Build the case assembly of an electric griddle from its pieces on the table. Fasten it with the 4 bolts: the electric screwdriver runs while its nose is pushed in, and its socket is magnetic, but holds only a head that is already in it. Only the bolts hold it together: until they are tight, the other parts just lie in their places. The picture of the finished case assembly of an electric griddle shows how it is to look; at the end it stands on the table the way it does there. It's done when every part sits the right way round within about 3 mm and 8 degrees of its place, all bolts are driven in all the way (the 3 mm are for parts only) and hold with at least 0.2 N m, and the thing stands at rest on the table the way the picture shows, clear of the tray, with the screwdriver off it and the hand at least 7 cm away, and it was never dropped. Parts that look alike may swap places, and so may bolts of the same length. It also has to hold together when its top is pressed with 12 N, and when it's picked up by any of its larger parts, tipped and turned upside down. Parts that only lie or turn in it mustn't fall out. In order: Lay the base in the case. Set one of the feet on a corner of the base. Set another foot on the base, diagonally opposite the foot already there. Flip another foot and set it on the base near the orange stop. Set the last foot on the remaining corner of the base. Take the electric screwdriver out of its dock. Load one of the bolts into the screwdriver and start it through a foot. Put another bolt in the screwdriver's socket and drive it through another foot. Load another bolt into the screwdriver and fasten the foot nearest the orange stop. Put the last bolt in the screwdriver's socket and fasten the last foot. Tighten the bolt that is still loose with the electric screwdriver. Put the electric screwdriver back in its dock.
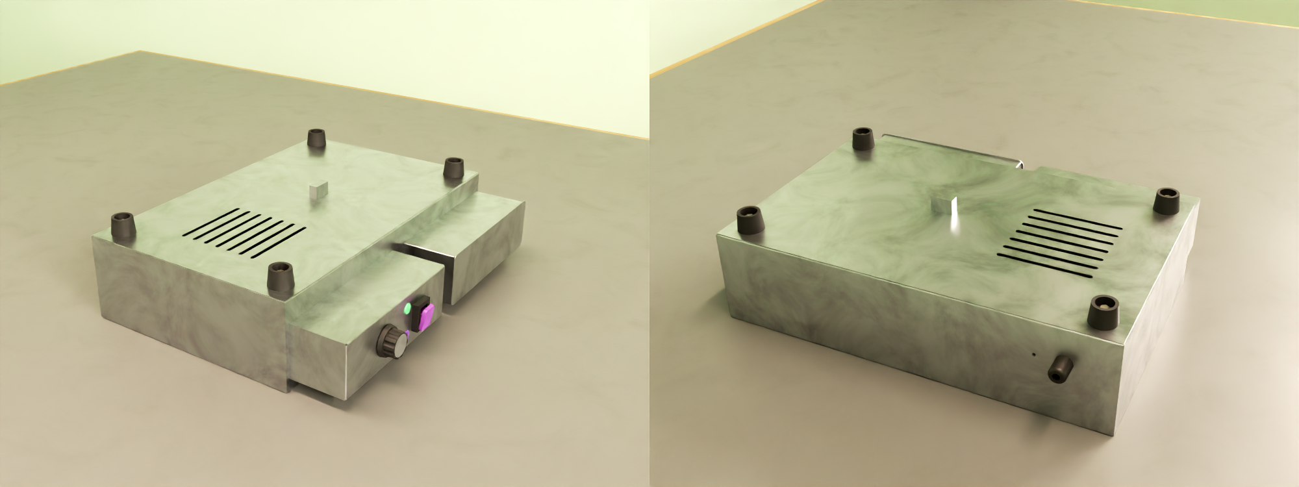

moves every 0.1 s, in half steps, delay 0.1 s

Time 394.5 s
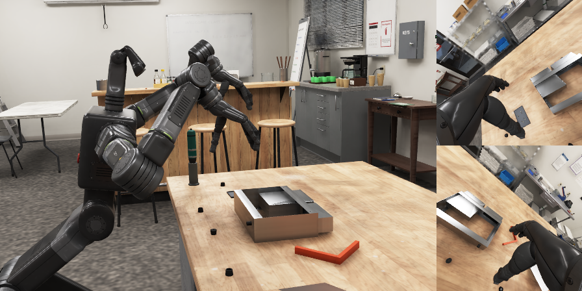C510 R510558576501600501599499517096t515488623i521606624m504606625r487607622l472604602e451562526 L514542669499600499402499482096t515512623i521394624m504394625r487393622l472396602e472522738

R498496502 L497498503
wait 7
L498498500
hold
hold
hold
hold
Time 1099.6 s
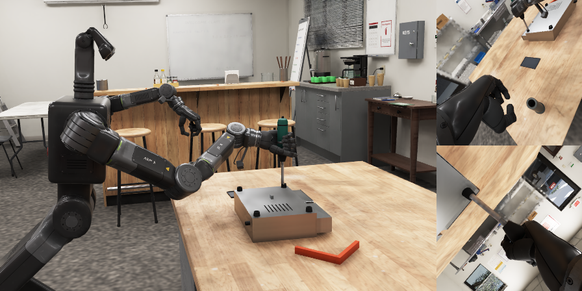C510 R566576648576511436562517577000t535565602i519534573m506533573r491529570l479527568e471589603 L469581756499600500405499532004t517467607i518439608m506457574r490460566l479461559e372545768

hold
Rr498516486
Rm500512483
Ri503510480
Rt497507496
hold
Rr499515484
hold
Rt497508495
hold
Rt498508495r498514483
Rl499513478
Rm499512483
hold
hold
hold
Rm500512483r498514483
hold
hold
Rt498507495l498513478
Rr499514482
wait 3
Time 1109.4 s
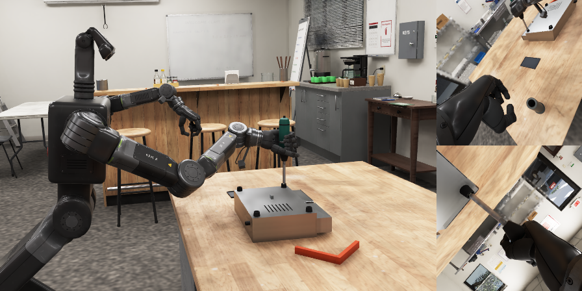C510 R568576648576510436562517577000t537565602i519534573m505533573r492528568l479528568e474586601 L469581756499600500405499532004t517467607i518439608m506457574r490460566l479461559e372545768

R498498498
R497500497e509488492
Rt497506496
R498496498e499500504
R498496498l499513477
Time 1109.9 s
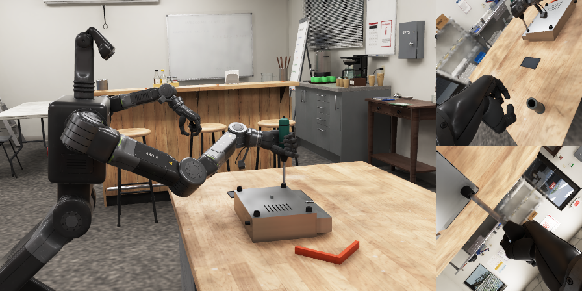C510 R568576648576510436562517577000t537565602i519534573m505533573r491528568l479528568e475585600 L469581755499600500405499532004t517467607i518439608m506457574r490460566l479461559e372545768

hold
hold
Rm501512483
hold
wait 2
Rm500512483
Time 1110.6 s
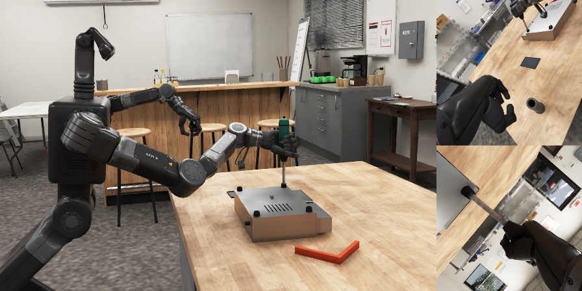C510 R568576648576510436562517577000t537565602i519534573m506533573r491528568l479528568e474585600 L469581755499600500405499532004t517467607i518439608m506457574r490460566l479461559e372545768

hold
Rl498513478
hold
Rr497516486
Ri503510480
hold
hold
Rm499512483
hold
Rr498514484
hold
Rr499514483l499513478
Rm500512483
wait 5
Rt498506497r498514483
hold
hold
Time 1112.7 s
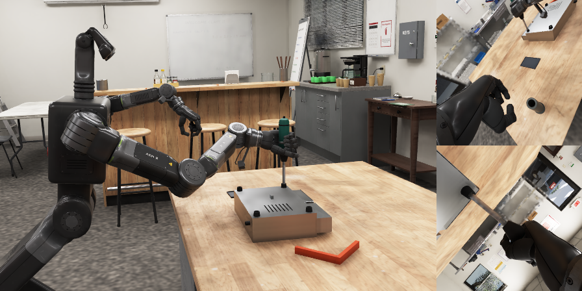C510 R568576648576510436562517577000t537565602i520534573m505533573r491528569l479528568e474585600 L469581756499600500405499532004t517467607i518439608m506457574r490460566l479461559e372545768

hold
Rt497507496m500512483r498514482
hold
hold
Rl498513478
hold
hold
hold
Ri502511481r498515484
hold
hold
Rr499515485
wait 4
Rr498515485
hold
Rl499513478
hold
hold
Rt497507496
hold
hold
hold
Rr498516486
R497496497l498513478e503492497
hold
R497498497e509488492
hold
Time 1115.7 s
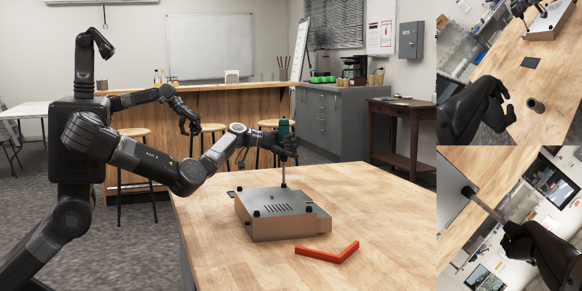C510 R567576648576510436562517577000t537565602i519534573m505533573r492528569l479528568e475584599 L469581755499600500405499532004t517467607i518439608m506457574r490460566l479461559e372545768

Rt496506496e509490494
hold
Rr497515485
Rt497506496
hold
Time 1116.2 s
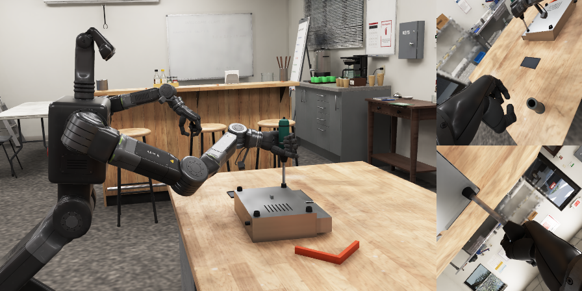C510 R568577648576511436562517577000t536566601i519534573m505533573r491528569l479528568e476583597 L469581756499600500405499532004t517467607i518439608m506457574r490460566l479461559e372545768

hold
Rl499513478
hold
Ri503510480
Rt497505497r498516485
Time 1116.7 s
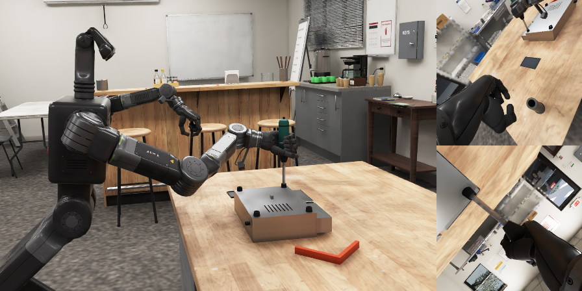C510 R567577648576510436562517577000t536566601i519534573m505533573r491528569l479528568e476583597 L469581756499600500405499532004t517467607i518439608m506457574r490460566l479461559e372545768

hold
Rl498513478
hold
hold
Rt498505497
Rr498516485
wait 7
Rl499513478
hold
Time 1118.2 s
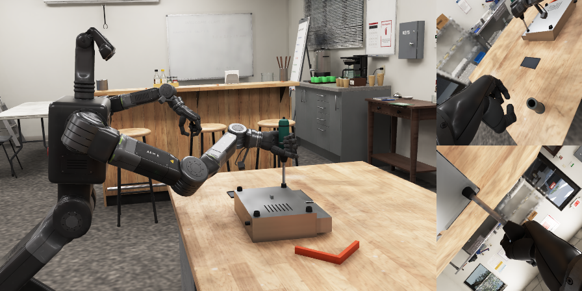C510 R567577648576510436562517577000t537565601i520534573m505533573r491528569l479528568e476583597 L469581756499600500405499532004t517467607i518439608m506457574r490460566l479461559e372545768

Rr499516485
hold
Ri502510480
hold
hold
Rr498515485l498513478
hold
hold
hold
Rr498516486
hold
hold
Rr497515485
Rt497506497
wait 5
Rr499514483
hold
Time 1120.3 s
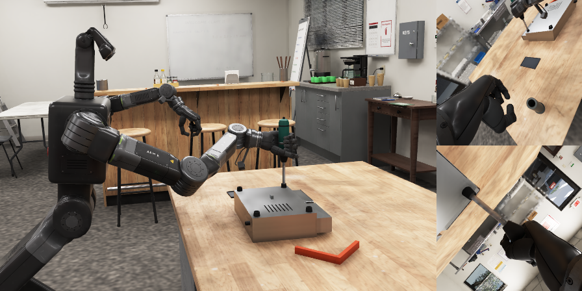C510 R567577648576510436562517577000t537565602i519534573m506533573r491529570l479527568e476583597 L469581756499600500405499532004t517467607i518439608m506457574r490460566l479461559e372545768

hold
hold
hold
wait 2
Rr498514483
hold
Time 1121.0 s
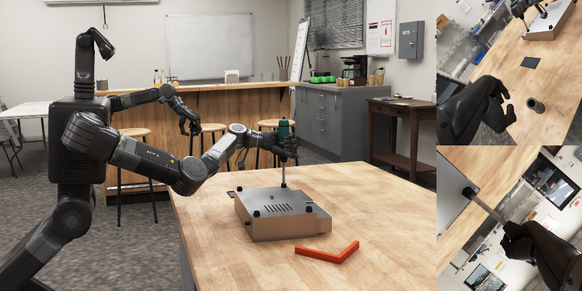C510 R567577648576510436562517577000t537565602i519534573m506533573r491529570l479527568e476583597 L469581756499600500405499532004t517467607i518439608m506457574r490460566l479461559e372545768

hold
Ri502511481r498514482
hold
R497498497
R499504496
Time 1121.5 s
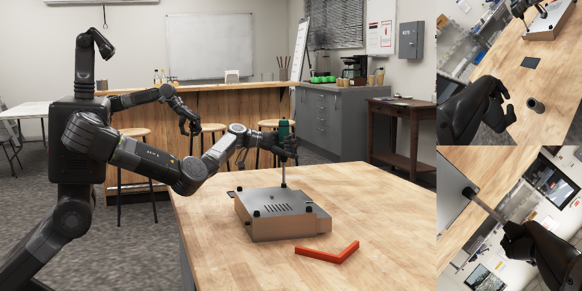C510 R567577648576510436562517577000t537565602i519534573m505533573r491528568l479527568e476583597 L469581756499600500405499532004t517467607i518439608m506457574r490460566l479461559e372545768

R499510496
R499514496
R499514496r498515484
hold
R499510496
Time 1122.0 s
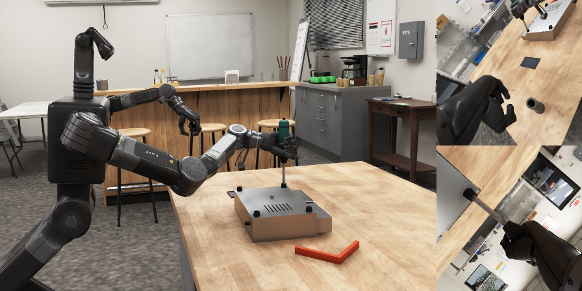C510 R568578647576511436562516577000t536565602i519534573m505533573r491528568l479527568e476584597 L469581755499600500405499532004t517467607i518439608m506457574r490460566l479461559e372545768

R499508496r499515485
R499508496l499513478
hold
hold
hold
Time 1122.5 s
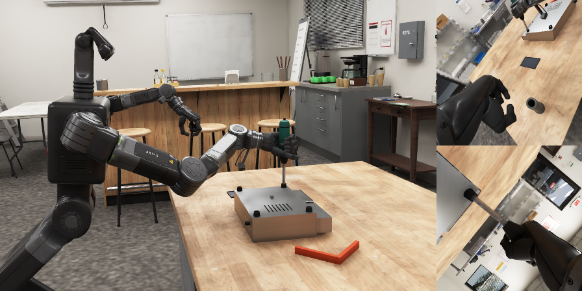C510 R568578647576512436562516577000t536565602i519534573m505533573r492528568l479528568e476584597 L469581755499600500405499532004t517467607i518439608m506457574r490460566l479461559e372545768

Ri503510481
R499508496
hold
R497510497
Rr498516485
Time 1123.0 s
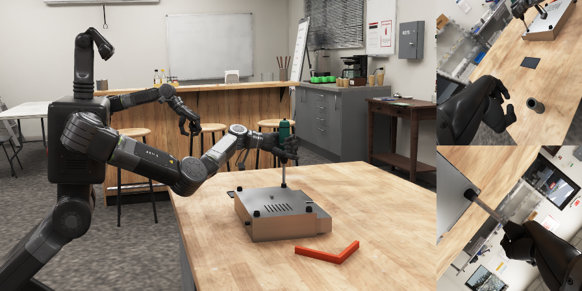C510 R568578647576512436562516577000t537565602i519534573m505533573r492528568l479528568e476584597 L469581755499600500405499532004t517467607i518439608m506457574r490460566l479461559e372545768

hold
hold
hold
hold
hold
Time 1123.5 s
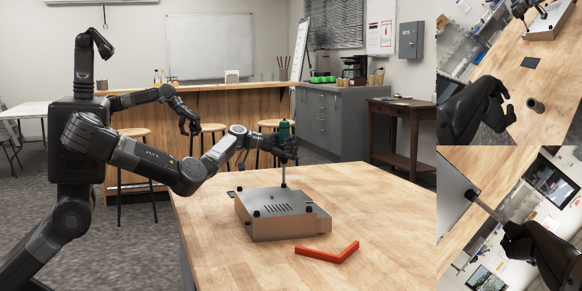C510 R568578647576512436562516577000t537565602i519534573m505533573r492528568l479528568e476584597 L469581755499600500405499532004t517467607i518439608m506457574r490460566l479461559e372545768

Rr498516486
R499510496
hold
hold
hold
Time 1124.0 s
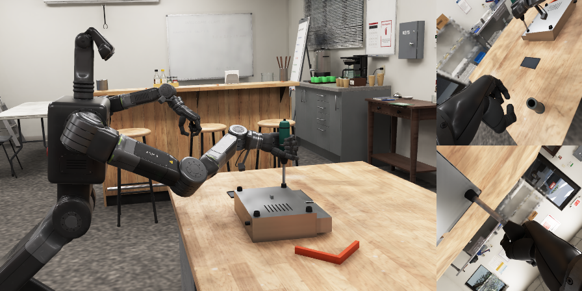C510 R568579647576512436562516577000t537565602i519534573m505533573r491528569l479528568e476584597 L469581755499600500405500532004t517467607i518439608m506457574r490460566l479461559e372545768

hold
Rl498513478
hold
R497510497r498515485
hold
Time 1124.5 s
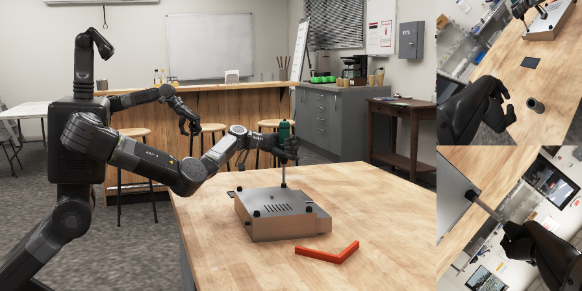C510 R568579647577512437561516577000t537565602i519534573m505533573r491528569l479528568e476584597 L469581755499600500405500532004t517467607i518439608m506457574r490460566l479461559e372545768

R499510496m501512483
hold
hold
hold
Rl499513478
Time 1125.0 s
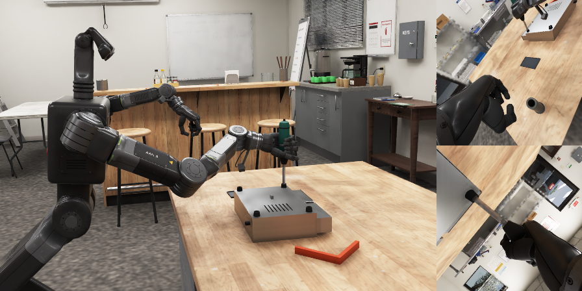C510 R568579648577512437561516578000t537565602i520534573m506533573r491528569l479527568e476584597 L469581755499600500405500532004t517467607i518439608m506457574r490460566l479461559e372545768

hold
Rm500512483
R497510497
hold
hold
